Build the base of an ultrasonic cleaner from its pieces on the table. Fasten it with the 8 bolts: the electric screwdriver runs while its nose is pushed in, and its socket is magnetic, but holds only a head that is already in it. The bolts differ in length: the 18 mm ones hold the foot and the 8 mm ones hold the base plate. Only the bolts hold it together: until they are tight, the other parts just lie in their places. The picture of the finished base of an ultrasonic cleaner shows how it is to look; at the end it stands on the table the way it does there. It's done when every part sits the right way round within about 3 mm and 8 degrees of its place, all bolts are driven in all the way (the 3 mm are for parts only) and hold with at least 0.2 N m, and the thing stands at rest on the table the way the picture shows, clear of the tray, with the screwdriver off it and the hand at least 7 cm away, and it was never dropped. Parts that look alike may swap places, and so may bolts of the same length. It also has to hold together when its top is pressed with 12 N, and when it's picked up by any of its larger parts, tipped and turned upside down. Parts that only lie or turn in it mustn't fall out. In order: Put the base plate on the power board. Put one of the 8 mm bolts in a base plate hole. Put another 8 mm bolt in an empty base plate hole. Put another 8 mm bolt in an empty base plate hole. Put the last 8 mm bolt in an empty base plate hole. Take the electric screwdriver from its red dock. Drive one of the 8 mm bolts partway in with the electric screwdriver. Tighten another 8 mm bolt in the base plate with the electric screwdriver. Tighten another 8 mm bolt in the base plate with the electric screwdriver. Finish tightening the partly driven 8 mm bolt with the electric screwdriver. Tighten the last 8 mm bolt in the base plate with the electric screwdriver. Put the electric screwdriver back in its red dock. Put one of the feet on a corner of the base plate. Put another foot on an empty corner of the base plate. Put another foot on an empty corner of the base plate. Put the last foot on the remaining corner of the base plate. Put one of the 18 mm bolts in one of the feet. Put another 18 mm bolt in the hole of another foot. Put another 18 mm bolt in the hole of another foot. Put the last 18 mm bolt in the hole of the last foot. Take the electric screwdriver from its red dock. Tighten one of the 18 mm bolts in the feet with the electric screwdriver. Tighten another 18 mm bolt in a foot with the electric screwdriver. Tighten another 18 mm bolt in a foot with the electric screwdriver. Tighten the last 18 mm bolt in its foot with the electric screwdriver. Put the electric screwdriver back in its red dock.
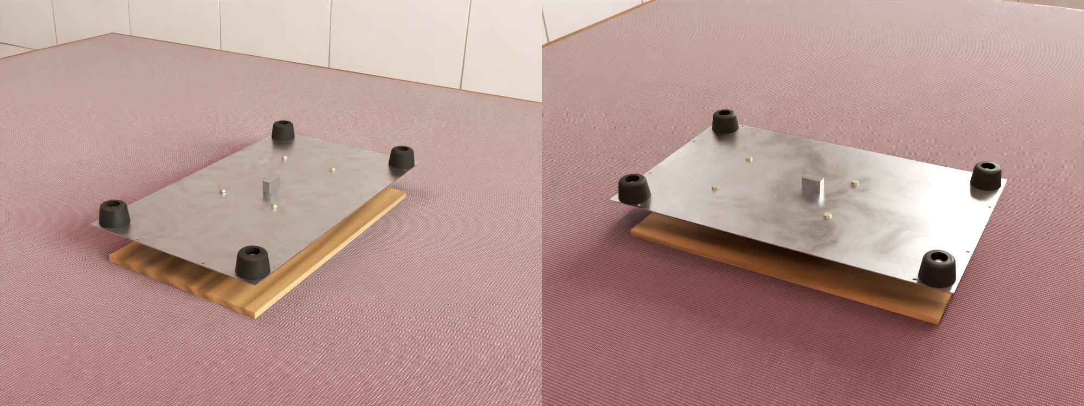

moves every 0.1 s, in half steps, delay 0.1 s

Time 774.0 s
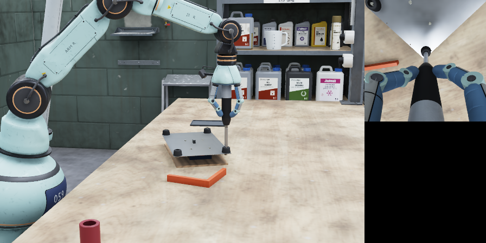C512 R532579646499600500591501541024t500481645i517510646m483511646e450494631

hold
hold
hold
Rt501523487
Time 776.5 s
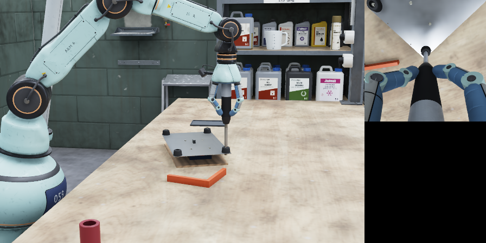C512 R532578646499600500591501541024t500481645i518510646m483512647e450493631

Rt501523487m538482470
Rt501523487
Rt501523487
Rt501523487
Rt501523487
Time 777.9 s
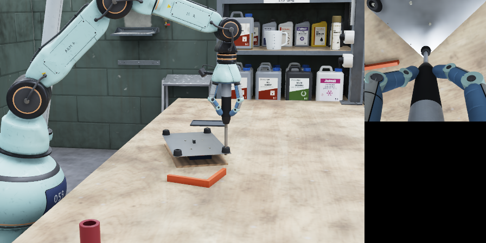C512 R532578646499600500591501541024t500481645i518510646m483512646e450493631

Rt501523487
Rt501523487
Rt501523487
Rt501523487
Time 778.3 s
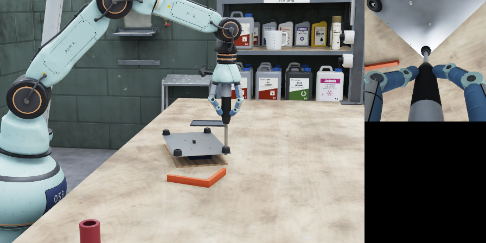C512 R532578646499600500591501541024t500481645i518510646m483512646e450493631

Rt501523487
Rt501523487
Rt501523488
Rt501523488
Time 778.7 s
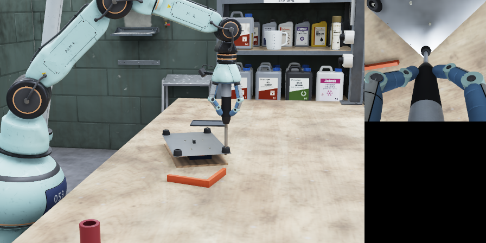C512 R532578646499600500591501541024t500481645i518510646m483512646e450493631

Rt501523488
Rt501523487
Rt501523487
Rt501523487
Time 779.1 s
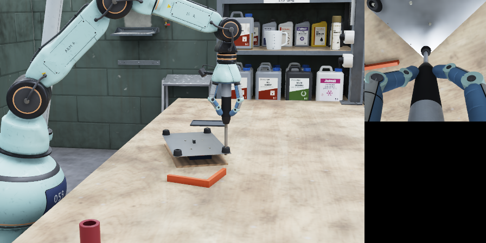C512 R532578646499600500591501541024t500481646i518510646m483512646e450493631

Rt501523487
Rt501523487
Rt501523487
Rt501523487
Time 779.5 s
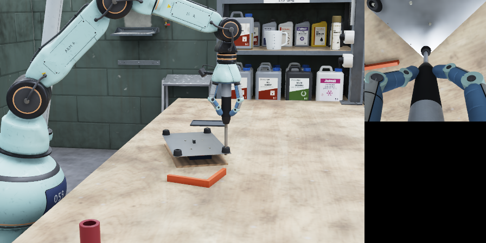C512 R532578646499600500591501541024t500481646i518510646m483512646e450493631

Rt501523487
Rt501523487
Rt501523487
Rt501523487
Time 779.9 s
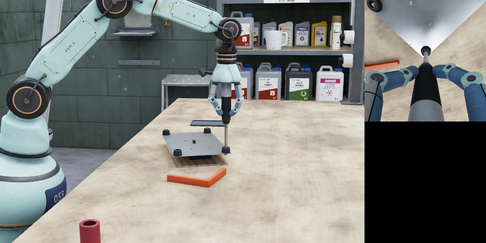C512 R532578646499600500591501541024t500481646i518510646m483512646e450493631

Rt501523487
Rt501523488
Rt501523488
Rt501523487
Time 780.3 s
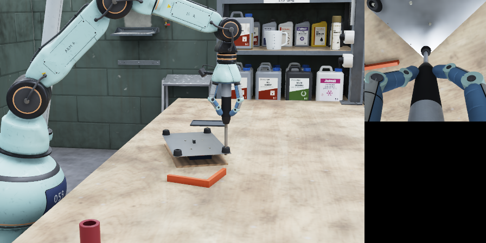C512 R532578646499600500591501541024t500481646i518510646m483512647e450493631

Rt501523487
Rt501523487
Rt501523488
Rt501523488
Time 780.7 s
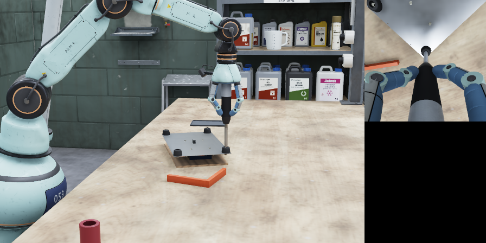C512 R532578646499600500591501541024t500481646i518510646m483512646e450493631

Rt501523488
Rt501523487
Rt501523487
Rt501523487
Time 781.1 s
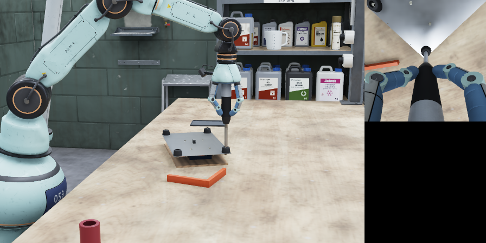C512 R532578646499600500591501541024t500481646i518510646m483512646e450493631

Rt501523487
Rt501523488
Rt501523488
Rt501523487
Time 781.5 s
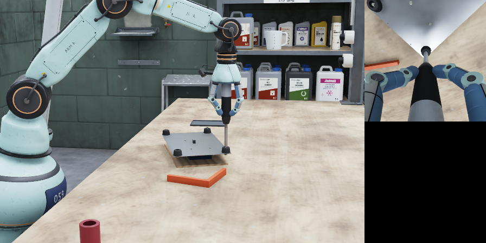C512 R532578646499600500591501541024t500481646i518510646m483512647e450493631

Rt501523487
Rt501522487
Rt501522488
Rt501522488
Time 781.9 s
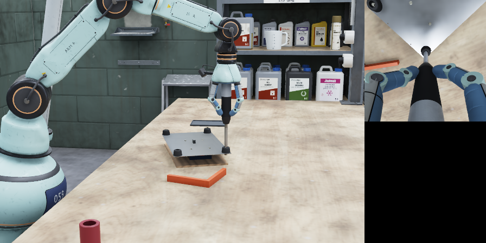C512 R532578646499600500591501541024t500481646i518510646m483512646e450493631

Rt501522488
Rt501522488
Rt501522488
Rt501522488
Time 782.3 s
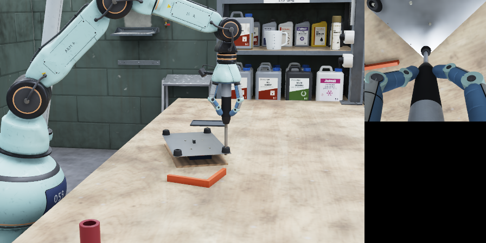C512 R532578646499600500591501541024t500481646i518510646m483512646e450493631

Rt501522488
Rt501522488
Rt501522488
Rt501522488
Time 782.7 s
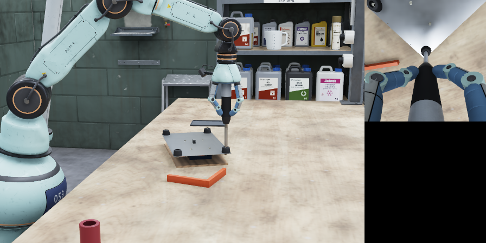C512 R532578646499600500591501541024t500481646i518510646m483512646e450493631

Rt501522488
Rt501522488
Rt501522488
Rt501522488
Rt501522488
Rt501522488
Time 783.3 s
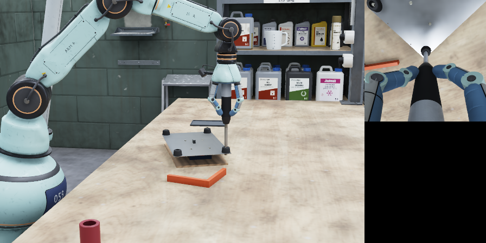C512 R532578646499600500591501541024t500481646i518510646m483512646e450493631

Rt501522488
Rt501522488
Rt501522488
Rt501522488
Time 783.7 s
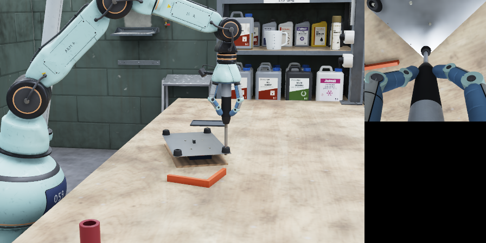C512 R532578646499600500591501541024t500481646i518510646m483512646e450493631

Rt501522488
R500498498t501522488
R500496498t501522488
Rt501522488
R502494500t501522488
Rt501522488
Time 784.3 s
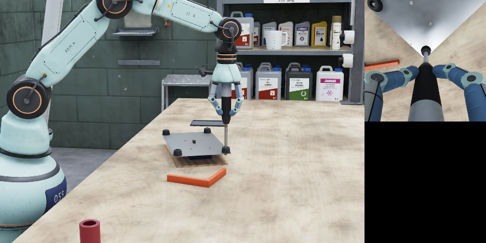C512 R533578646499600500591501541024t500481646i518510646m483512647e450493631

Rt501522488m539483470
Rt501522488
Rt501522488
Rt501522488
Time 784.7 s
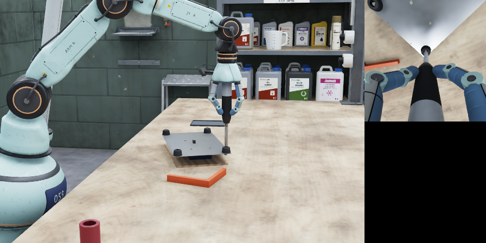C512 R533578646499600500591501541024t500481646i518510646m483512647e450493631

Rt501522488m538482470
Rt501522488
Rt501522488
Rt501522488
Rt501522488
Rt501522488
Rt501522488
Rt501522488
Rt501522488
Rt501522488
Rt501522488
Rt501522488
Rt501522488
Rt501522488
Rt501522488
Rt501522488
Rt501522488
Rt501522488
Rt501522488
Rt501522488
Rt501522488
Rt501522488
Rt501522488
Rt501522488
Rt501522488
Rt501522488
Rt501522488
Rt501522488
Rt501522488
Rt501522488
Rt501522488
Rt501522488
Rt501522488
Rt501522488
Rt501522488
Rt501522488
Rt501522488
Rt501522488
Rt501522488i461484470
Rt501522488
Rt501522488
Rt501522488
Rt501522488
Rt501522488
Rt501522488
Rt501522488
Rt501522488
Rt501522488
Rt501522488
Rt501522488
Rt501522488
Rt501522488
Rt501522488
Rt501522488
Rt501522488
Rt501522488
Rt501522488
Rt501522488
R498498500t501522488
Rt501522488
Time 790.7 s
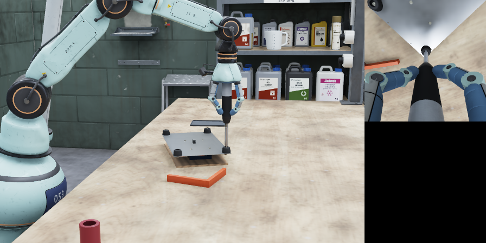C512 R533578646499600500591501541024t500481646i518510646m483512647e450493631

R498498500t501522488
R496498500498500500500t501522488
Rt501522488
Rt501522488
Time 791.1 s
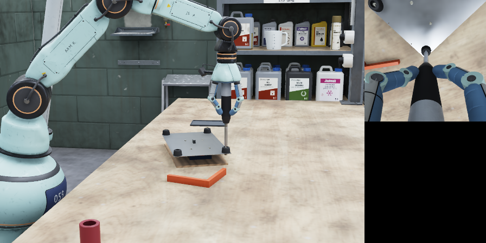C512 R532578646499600499591502541024t500481646i518510646m483512647e450493632

Rt501522488
Rt501522488
Rt501522488
Rt501522488
Rt501522488
Rt501522488
Rt501521488
Rt501521488
Rt501522488
Rt501522488i461484469
Rt501521488
Rt501521488
Rt501521488
Rt501522488
Rt501521488
Rt501521488
Rt501521488
Rt501521488
Rt501521488
Rt501521488
Rt501521488
Rt501521488
Rt501521488
Rt501521488
Rt501521488
Rt501521488
Rt501521488
Rt501521488
Rt501521488
Rt501521488
Rt501521488
Rt501521488
Rt501521488
Rt501521488
Rt501521488
Rt501521488
Rt501521488
Rt501521488
Rt501521488
Rt501521488
Rt501521488
Rt501521488
Rt501521488
Rt501521488
Rt501521488
Rt501521488
Rt501521488
Rt501521489
Rt501521489
Rt501521488
Rt501521488
Rt501521488
Rt501521489
Rt501521489
Rt501521489
Rt501521488
Rt501521488
Rt501521488
Rt501521489
Rt501521489
Rt501521489
R502498498t501521488
Rt501521488
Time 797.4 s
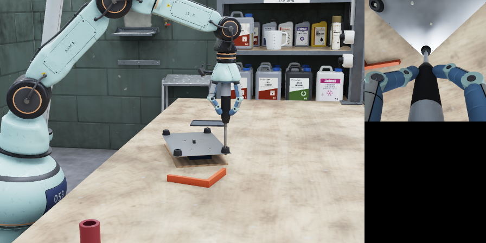C512 R532578645499600499591502541024t500481646i518510646m483512647e450493631

R500500500t501521489i461485469
R500500500t501521489
R500500500t501521489
R500502500t501521488
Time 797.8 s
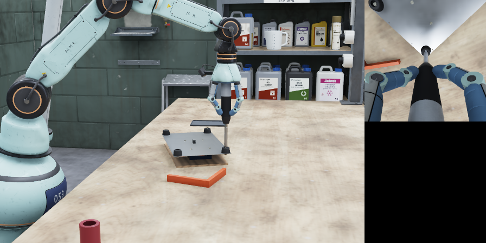C512 R532578645499600499591502541024t500481646i518510646m483512647e450493631

Rt501521488
Rt501521489
Rt501521489
Rt501521489
Rt501521489
Rt501521489
Rt501521489
Rt501521489
Rt501521489
Rt501521489
Rt501521489
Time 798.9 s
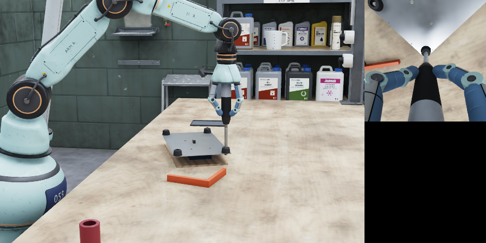C512 R532578645499600499591502541024t500481646i517510646m483512647e450493631

Rt501521489
Rt501521489
Rt501521489
Rt501521489
Rt501521489
Rt501521489i461484469
Rt501521489
Rt501521489
Rt501521489
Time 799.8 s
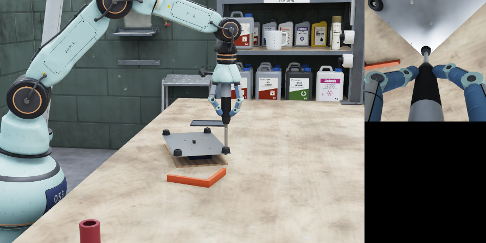C512 R532578645499600499591502541024t500481646i518510646m483512647e450493631

Rt501521489
Rt501521489
Rt501521489
Rt501521489
Rt501521489
Rt501521489
Rt501521489
Rt501521489
Rt501521489
Rt501521489
Rt501521489
Rt501521489
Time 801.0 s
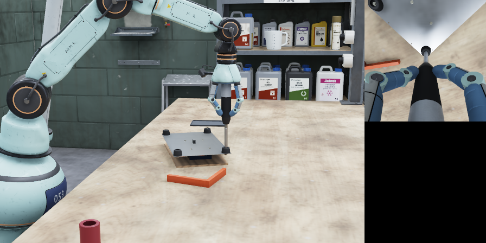C512 R532578645499600499591502541024t500481646i518510646m483512647e450493631

Rt501521489
Rt501521489
Rt501521489
Rt501521489
Rt501521489
Rt501521489
Rt501521489
Rt501521489
Rt501521489
Rt501521489
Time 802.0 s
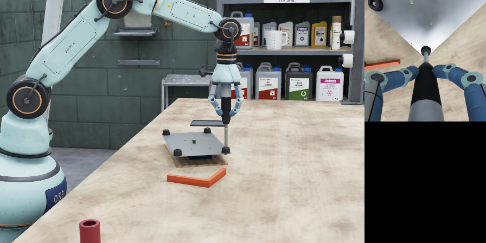C512 R532578645499600499591502541024t500481646i518510646m483512647e450493631

Rt501521489
Rt501521489
Rt501521489
Rt501521489
Rt501521489
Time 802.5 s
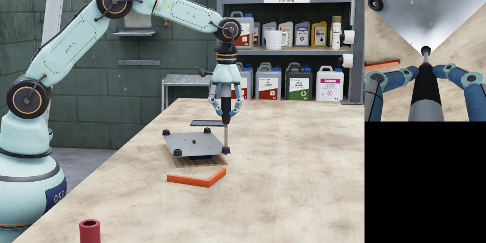C512 R532578645499600499591502541024t500481646i518510646m483512647e450493631

Rt501521489
Rt501521489
Rt501521489
Rt501521489
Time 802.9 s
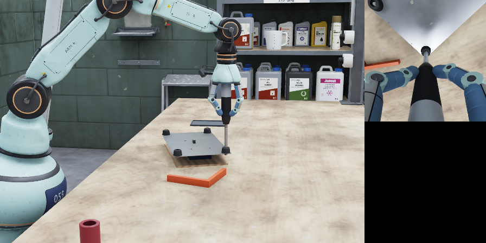C512 R532578645499600499591502541024t500481646i518510646m483512647e450493631

Rt501521489
Rt501521489
Rt501521489
Rt501521489
Rt501521489m538483470
Rt501521489
Rt501521488
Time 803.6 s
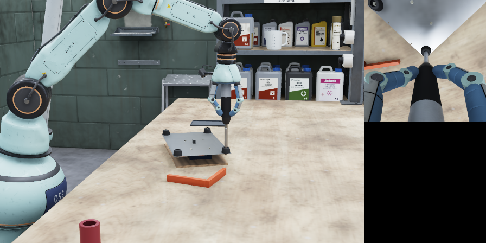C512 R532578645499600499591502541024t500481646i518510646m483512647e450493631

Rt501521488
Rt501521489
Rt501521489
R498502500t501521489
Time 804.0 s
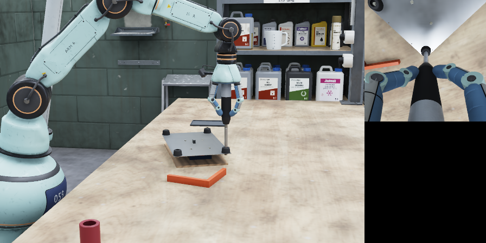C512 R532578645499600499591502541024t500481646i518510646m483512647e450493632

R498504500t501521489
R500510500t501521489
R500516500t501521489
R500514500t501521489
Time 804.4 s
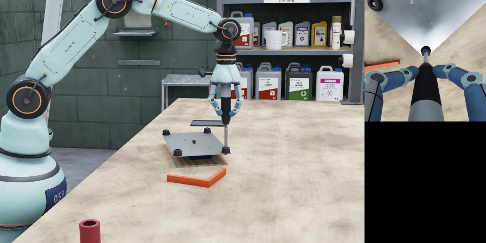C512 R532579645499600499591501541024t500481646i518510646m483512646e450493632

Rt501521489
R500510500t501521489
Rt501521489
Rt501521489
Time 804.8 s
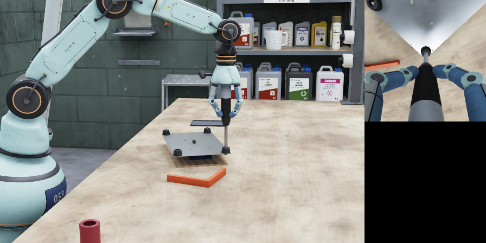C512 R532580645499600499591501541024t500481646i518510646m483512646e450493632

Rt501521489
Rt501521489
R498508500t502521489
Rt502521489
